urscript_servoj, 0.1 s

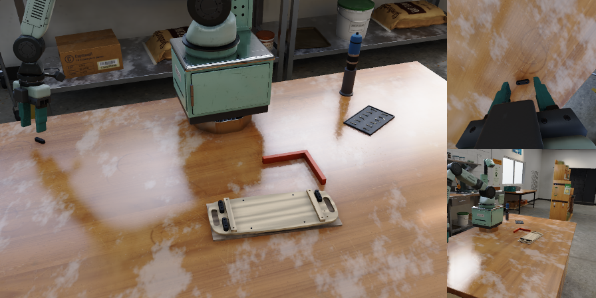R joints 110 57 17 100 -6 16 -50, -26 -554 822, 18 -18 -97, -72 -69 -1, 51. Camera 1178 -361 1541, -77 24 -59, 30 95 0
servoj([1.9205, 0.9892, 0.2883, 1.7506, -0.1023, 0.2775, -0.8673])
rq_move(118)

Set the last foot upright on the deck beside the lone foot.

servoj([1.7513, 1.0099, 0.1414, 1.6553, -0.1106, 0.4157, -0.7676])
